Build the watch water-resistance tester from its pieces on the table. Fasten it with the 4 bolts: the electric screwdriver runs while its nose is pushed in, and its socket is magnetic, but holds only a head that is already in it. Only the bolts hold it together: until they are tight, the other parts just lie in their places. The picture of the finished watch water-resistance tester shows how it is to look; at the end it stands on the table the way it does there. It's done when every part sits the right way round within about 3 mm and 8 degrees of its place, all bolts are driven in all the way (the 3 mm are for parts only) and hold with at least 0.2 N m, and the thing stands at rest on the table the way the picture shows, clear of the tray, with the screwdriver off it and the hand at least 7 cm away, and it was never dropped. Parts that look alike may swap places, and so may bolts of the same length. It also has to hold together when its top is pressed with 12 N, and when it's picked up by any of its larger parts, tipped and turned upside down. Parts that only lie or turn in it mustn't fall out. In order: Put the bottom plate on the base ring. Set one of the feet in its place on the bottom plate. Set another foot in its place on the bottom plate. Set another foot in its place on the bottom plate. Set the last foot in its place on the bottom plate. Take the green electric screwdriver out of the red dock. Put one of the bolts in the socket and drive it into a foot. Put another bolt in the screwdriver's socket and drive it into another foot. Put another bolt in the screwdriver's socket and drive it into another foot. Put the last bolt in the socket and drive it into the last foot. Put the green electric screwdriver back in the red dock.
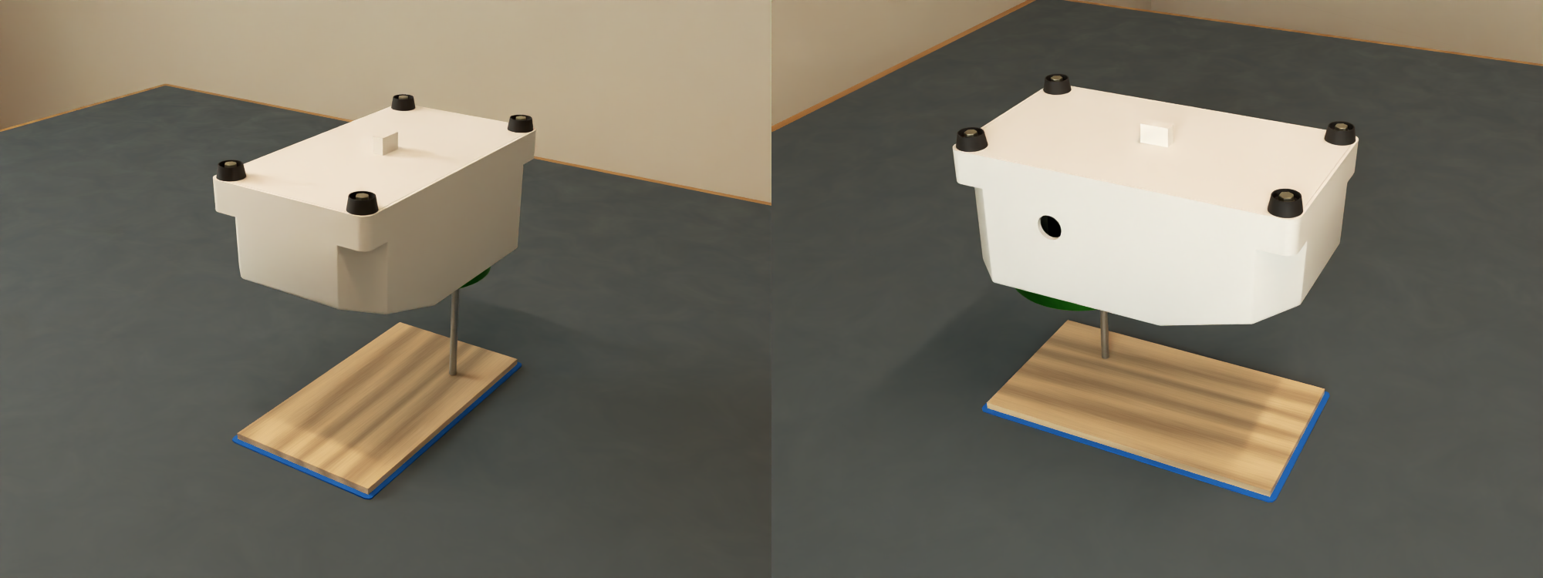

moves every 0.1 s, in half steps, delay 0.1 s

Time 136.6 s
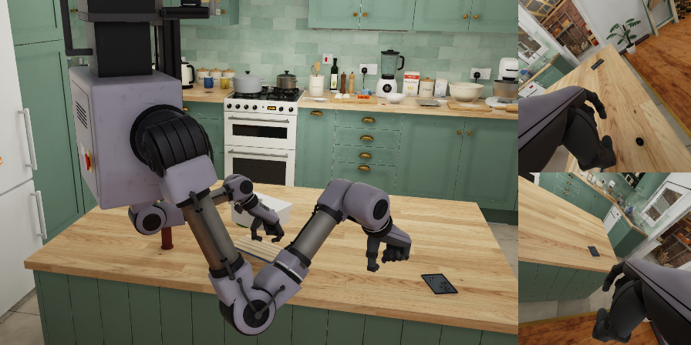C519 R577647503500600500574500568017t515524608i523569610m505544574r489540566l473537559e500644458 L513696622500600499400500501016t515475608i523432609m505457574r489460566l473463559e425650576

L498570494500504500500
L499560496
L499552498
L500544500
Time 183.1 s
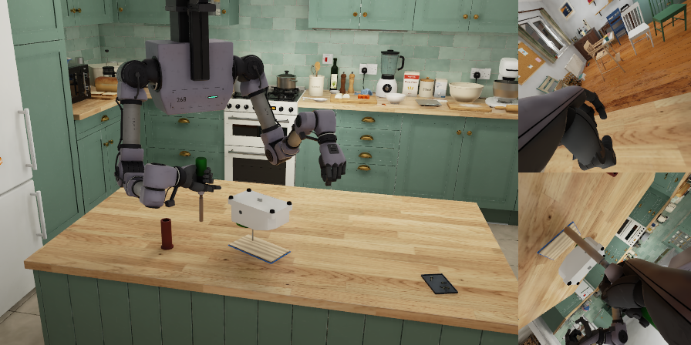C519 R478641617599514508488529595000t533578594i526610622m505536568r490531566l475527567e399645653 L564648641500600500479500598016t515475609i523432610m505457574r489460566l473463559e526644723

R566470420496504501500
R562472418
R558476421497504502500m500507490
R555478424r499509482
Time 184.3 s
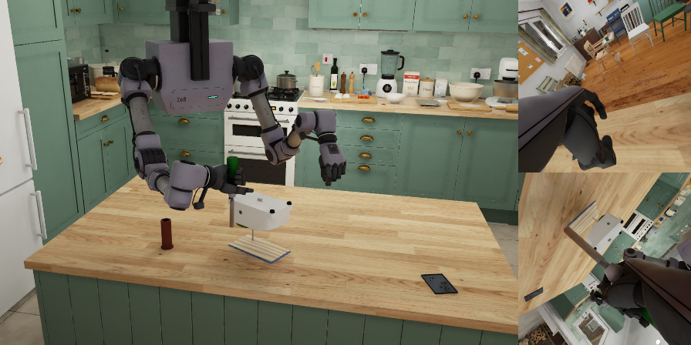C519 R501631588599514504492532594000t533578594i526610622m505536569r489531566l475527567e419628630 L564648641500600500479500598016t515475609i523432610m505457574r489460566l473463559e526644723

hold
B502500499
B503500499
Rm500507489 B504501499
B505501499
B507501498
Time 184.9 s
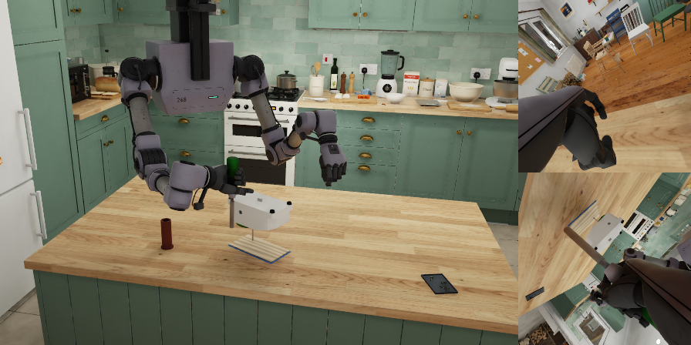C519 R501631587599514503492532594000t533578594i526610622m505536569r489531566l475527567e419628629 L564648640500600500479500598016t515475609i523432610m505457574r489460566l473463559e527644722

B508501497
B509501497
R500500500 B509501497
B510501497
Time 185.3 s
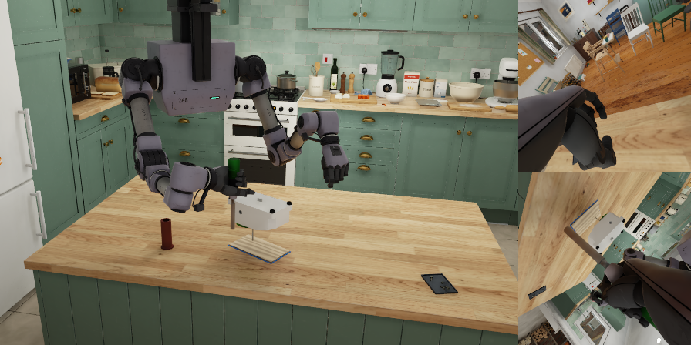C519 R502631584599514503493532594000t533578594i526610622m505536569r489531566l475527567e420628626 L565648637500600500480500598016t515475609i523432610m505457574r489460566l473463559e529644719

B510501496
B511501496
B511501497
B511501497
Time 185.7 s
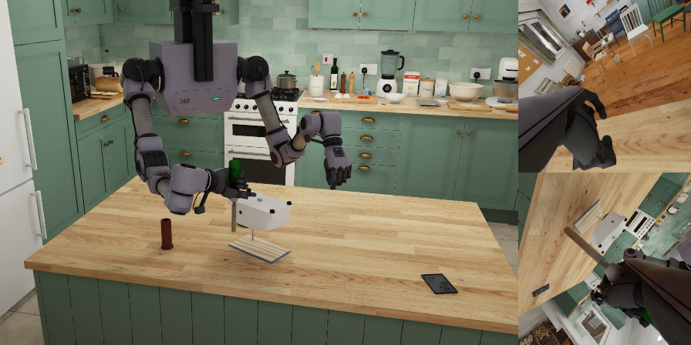C519 R503632580599514502494532594000t533578594i526610622m505536569r489531566l475527567e421628623 L567648632500600500481500598016t515475609i523432610m505457574r489460566l473463559e531644714

B510501497
B510501496
B510501497
B509501497
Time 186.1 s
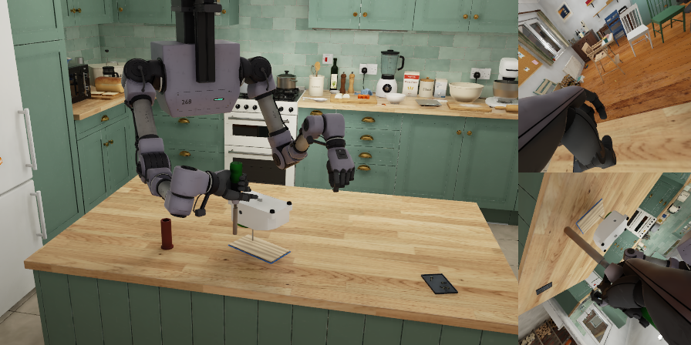C519 R504632575599514501495532595000t533578594i526610622m505536569r489531566l475527567e423628619 L569648626500600500482500598016t515475609i523432610m505457574r489460566l473463559e534644708

B508501497
B507501497
B507501498
B505501499
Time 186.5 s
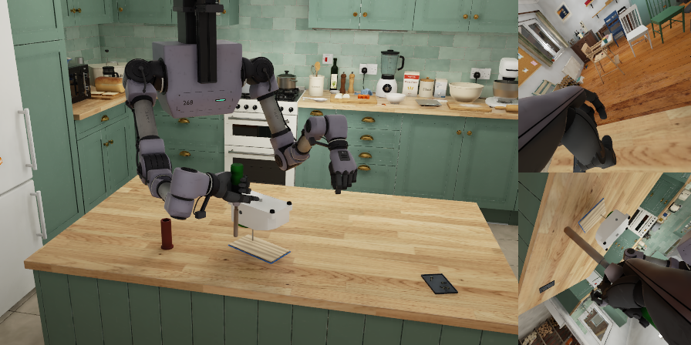C519 R505632572599514500496532595000t533578594i526610622m505536569r489531566l475527567e424628617 L570648623500600500482500598016t515475609i523432610m505457574r489460566l473463559e535644705

B504501499
B503500499
hold
hold
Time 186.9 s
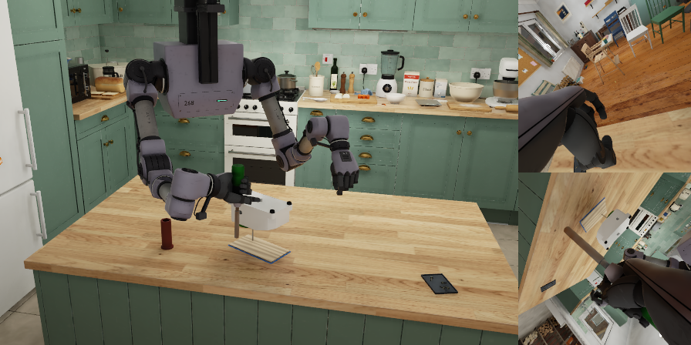C519 R506632570599514500496532595000t533578594i526610622m505536569r489531566l475527567e425628615 L571648621500600500483500598016t515475609i523432610m505457574r489460566l473463559e536644704

B501500500
B502501499
B504501498
B505501498
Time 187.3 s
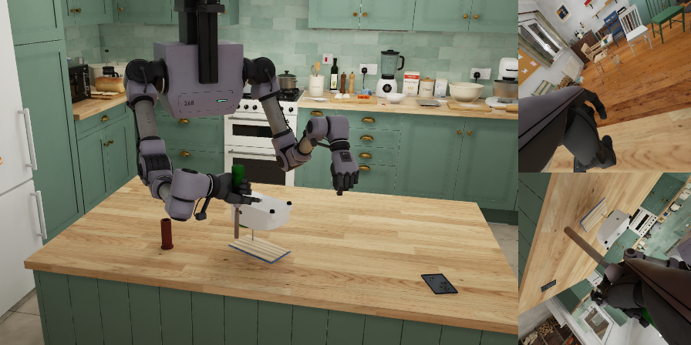C519 R506632570599514499496532595000t533578594i526610622m505536569r489531566l475527567e425628615 L571648620500600500483500599016t515475609i523432610m505457574r489460566l473463559e537644703

B506500498
B507500498
B508501498
B509501497
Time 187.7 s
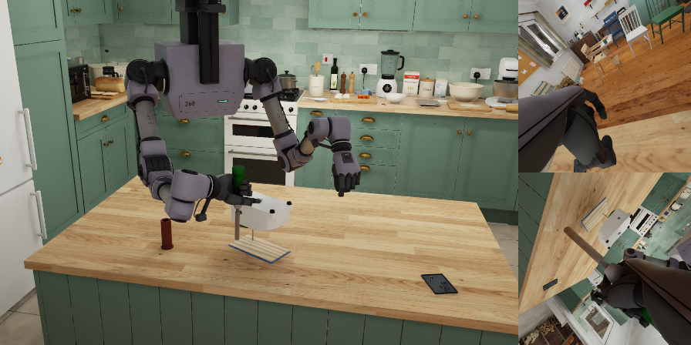C519 R506632567599514499497532595000t533578594i526610622m505536569r489531566l475527567e426628613 L571648617500600500483500599016t515475609i523432610m505457574r489460566l473463559e538644700

B510501497
B511501497
B511502497
B510502496
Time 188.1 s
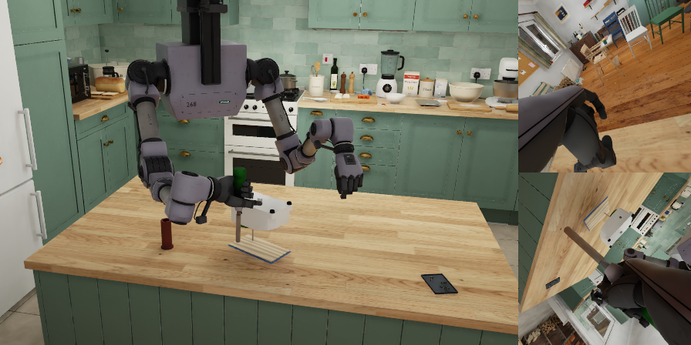C519 R507632563599514498497532595000t533578594i526610622m505536569r489531566l475527567e427628609 L573648613500600500484500599016t515475609i523432610m505457574r489460566l473463559e540644696

B510501496
B511501496
B511501497
B510501497
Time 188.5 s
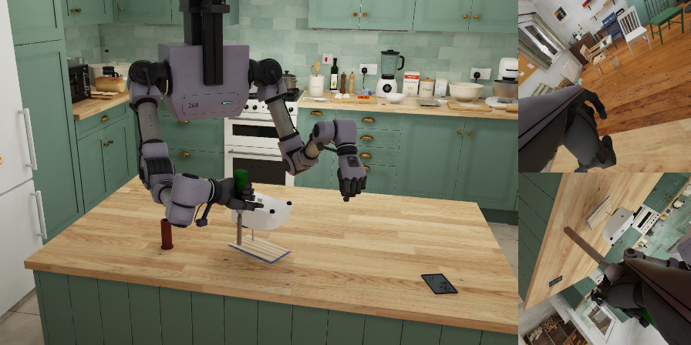C519 R508632559599514497498532595000t533578594i526610622m505536569r489531566l475527567e428628606 L574648607500600500485500599016t515475609i523432610m505457574r489460566l473463559e542644691

B509501497
B509501497
B508501497
B507501498
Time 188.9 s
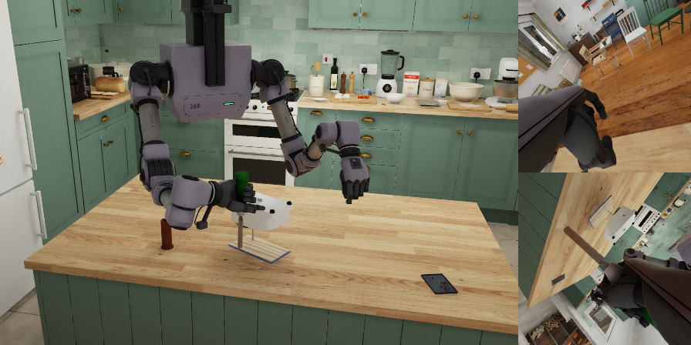C519 R509632555599514496499532595000t533578594i526610622m505536569r489531566l475527567e430628603 L575648603500600500486500599016t515475609i523432610m505457574r489460566l473463559e544644687

B506501498
B504500499
B503500499
hold
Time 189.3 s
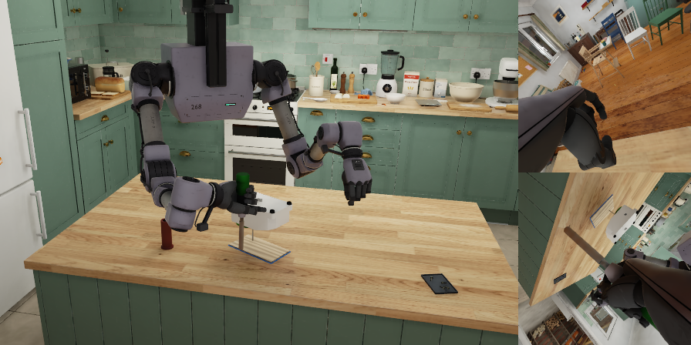C519 R509632552599514495500532595000t533578594i526610622m505536569r489531566l475527567e430628601 L576648600500600500487500599016t515475609i523432610m505457574r489460566l473463559e545644684

hold
B501500500
B502500499
B503500499
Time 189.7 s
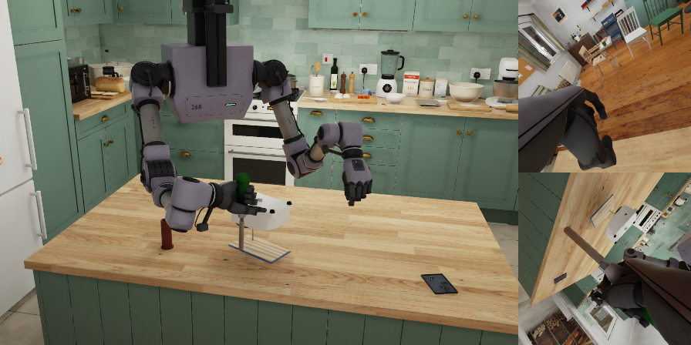C519 R509632552599514495500532595000t533578594i526610622m505536569r489531566l475527567e431628600 L576648599500600500487500599016t515475609i523432610m505457574r489460566l473463559e546644684

B505501498
B506501498
B507501498
B508501498
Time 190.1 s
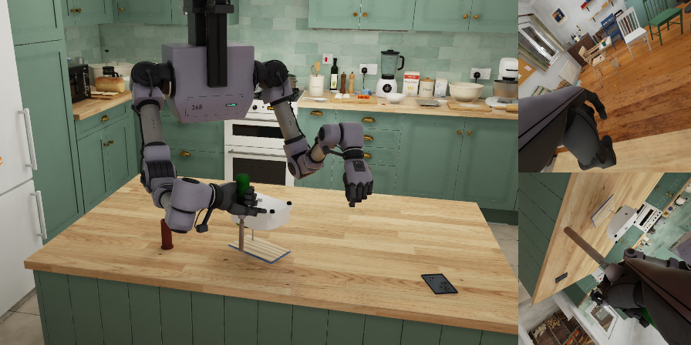C519 R510632550599514495500532595000t533578594i526610622m505536569r489531566l475527567e431628598 L577648597500600500487500599016t515475609i523432610m505457574r489460566l473463559e547644681

B509501497
B509501497
B510501497
B510501497
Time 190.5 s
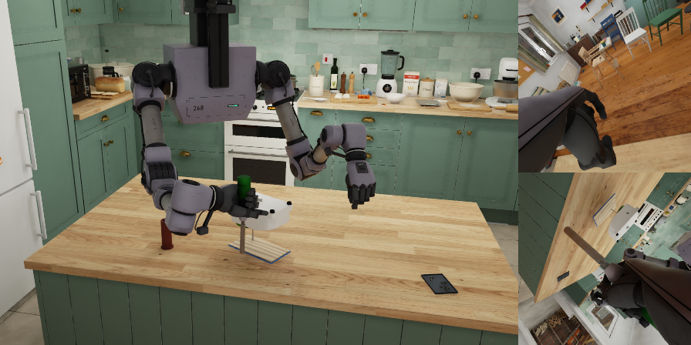C519 R510632546599514494501532595000t533578594i526610622m505536569r489531566l475527567e432628596 L578648593500600500488500599016t515475609i523432610m505457574r489460566l473463559e548644678

Rr499509483 B511501496
B511501496
B511501496
B510501497
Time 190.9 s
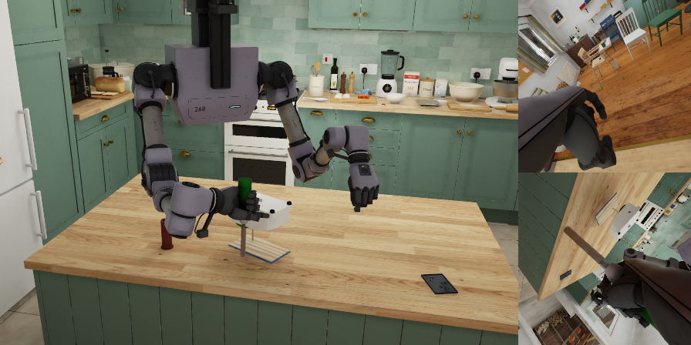C519 R511632542599514493502532595000t533578594i526610622m505536569r489531566l475527567e433628592 L579648588500600500489500599016t515475609i523432610m505457574r489460566l473463559e550644673

B510501497
B509501497
B509501497
B508501497
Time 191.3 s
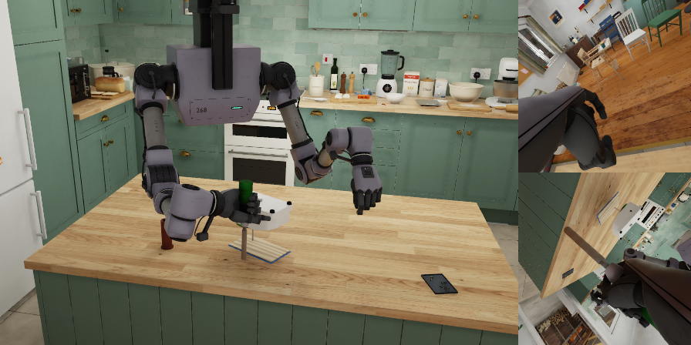C519 R512632538599514492503532595000t533578594i526610622m505536569r489531566l475527567e434628588 L580648583500600500490500600016t515475609i523432610m505457574r489460566l473463559e552644668

B507501498
B506501498
B505501499
B504501499
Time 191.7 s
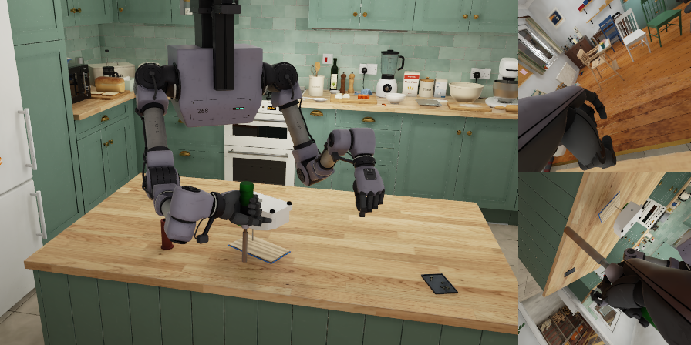C519 R512632534599514491504532595000t533578594i526610622m505536569r489531566l475527567e436628586 L581648579500600500491500600016t515475609i523432610m505457574r489460566l473463559e554644664

hold
hold
B501500499
B502500499
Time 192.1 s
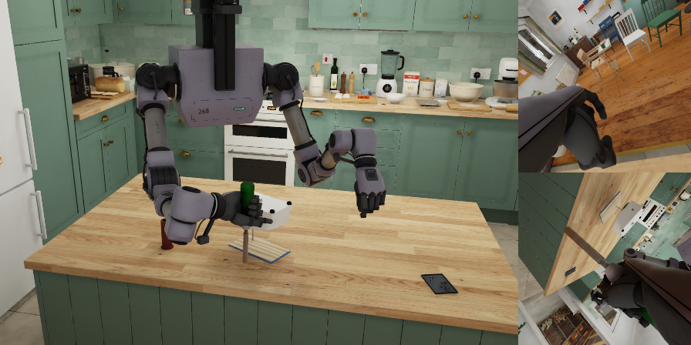C519 R513632534599514491504532595000t533578594i526610622m505536569r489531566l475527567e436628585 L581648578500600500491500600016t515475609i523432610m505457574r489460566l473463559e554644664

B503500499
B504500499
Rr499509482 B506501498
B507501498
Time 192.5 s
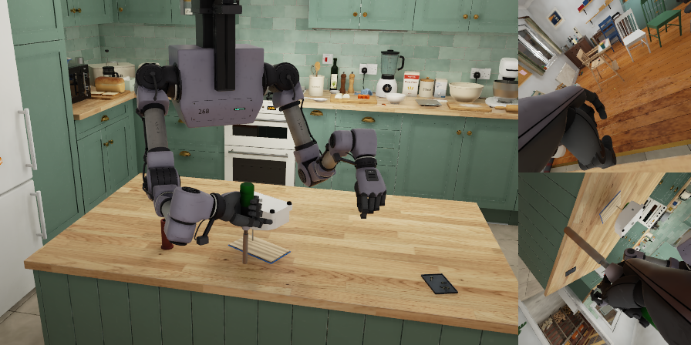C519 R512632533599514491504532595000t533578594i526610622m505536569r489531566l475527567e436628584 L581648577500600500491500600016t515475609i523432610m505457574r489460566l473463559e554644663

B508501498
B508501497
B509501497
B510501497
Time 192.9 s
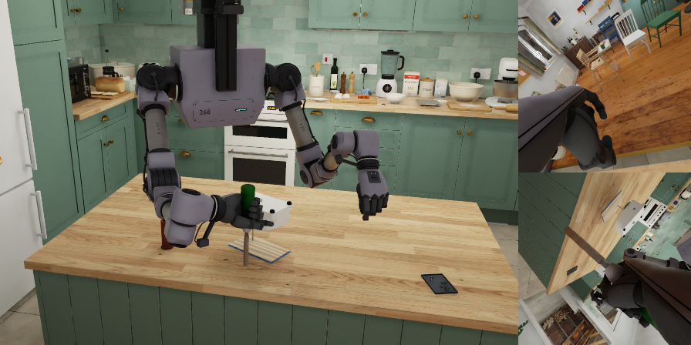C519 R513632529599514490505532595000t533578594i526610622m505536569r489531566l475527567e437628582 L582648573500600500492500600016t515475609i523432610m505457574r489460566l473463559e556644659

B511501497
B511501496
B511501496
B510501496
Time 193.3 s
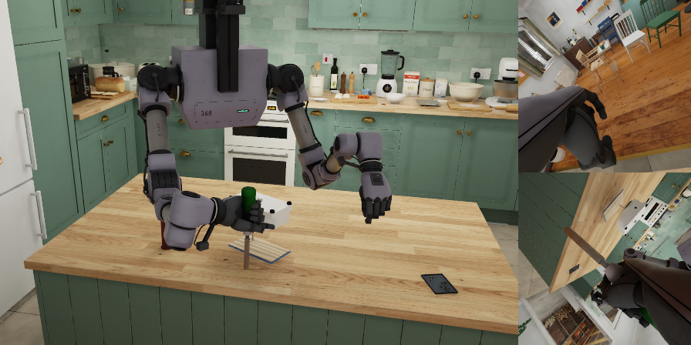C519 R514632525598514489506532594000t533578594i526610622m505536569r489531566l475527567e438628578 L583648568500600500493500600016t515475609i523432610m505457574r489460566l473463559e558644654

B510501497
B510501497
B509501497
B508501497
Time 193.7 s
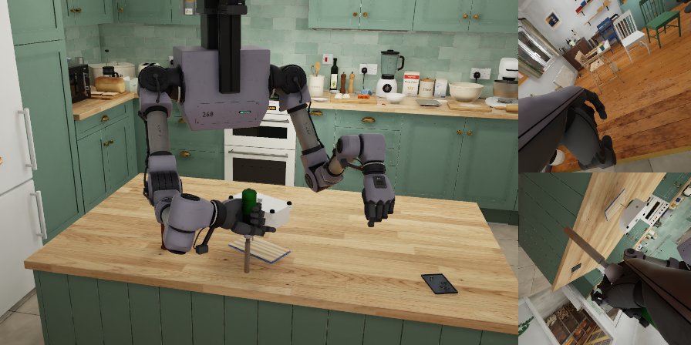C519 R514632520598514488507532594000t533578594i526610622m505536569r489531566l475527567e439628574 L584648563500600500494500600016t515475609i523432610m505457574r489460566l473463559e559644649

B508501498
B507501498
B506501498
B504501498
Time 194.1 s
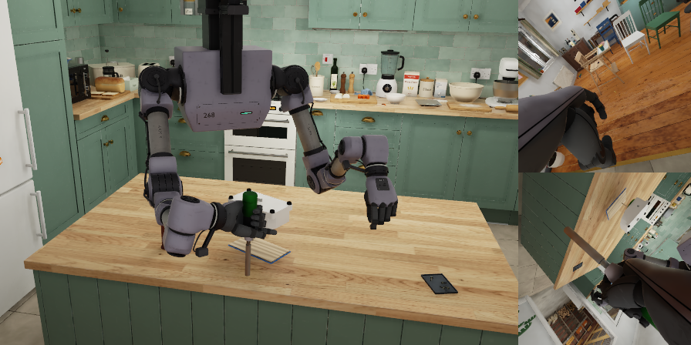C519 R514632517598514488507532594000t533578594i526610622m505536569r489531566l475527567e440628571 L585648559500600500495500600016t515475609i523432610m505457574r489460566l473463559e561644646

B503500499
hold
hold
hold
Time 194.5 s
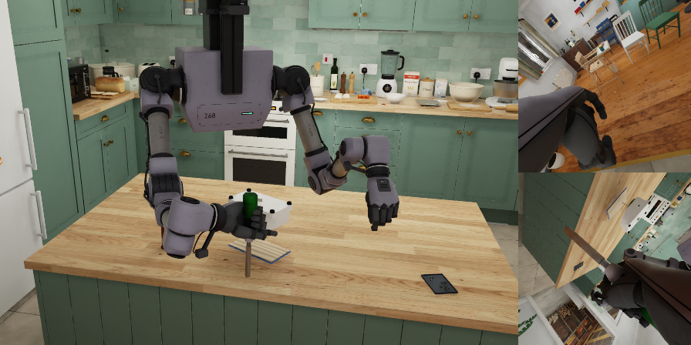C519 R514632516598514487508532594000t533578594i526610622m505536569r489531566l475527567e440628570 L585648557500600500495500600016t515475609i523432610m505457574r489460566l473463559e561644644

hold
hold
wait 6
R500500500500500500500r499509483
hold
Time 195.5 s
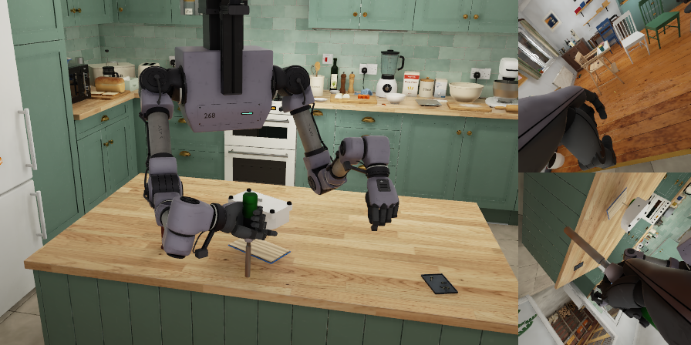C519 R514632516598514487508532594000t533578594i526610622m505536569r489531566l475527567e440628570 L585648558500600500495500600016t515475609i523432610m505457574r489460566l473463559e561644644

L503502500t500499500i500502500
L515508509500498500500t500495500i499505500
L529518521500496500500
L548532536500492500500
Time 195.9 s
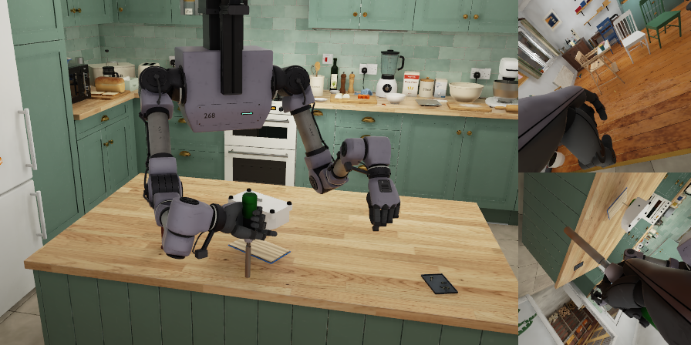C519 R514632516598514487508532594000t533578594i526610622m505536569r489531566l475527567e440628570 L587649559500600500494500600012t515473609i522435610m505457574r489460566l473463559e563644646

L563544544500490500500
L572548550500488500500t501502499i500502499
L576550555498488501500t501501499i500503499m500500497r500500498l500499498
L579552555498488501500t500500499r500500497l500500498
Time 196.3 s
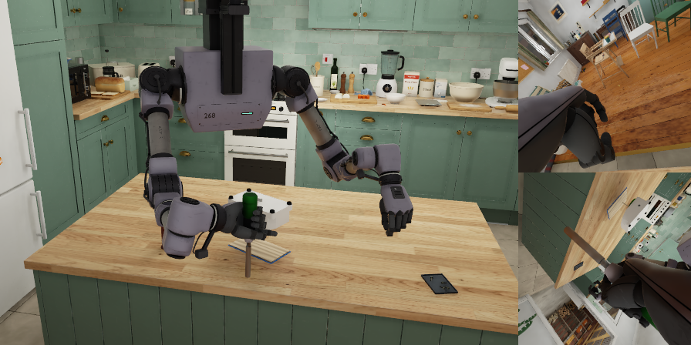C519 R514632516598514487508532594000t533578594i526610622m505536569r489531566l475527567e440628570 L600658568500600500487500599009t516471608i522438609m505457574r489460566l473463559e576639663

L580556556500488500500m500500497l500500497
L580556556500488500500t499499501i500498501m500500502r500500502l500500502
L577554556499488498500t500499501m500500503
L579554558499486498500
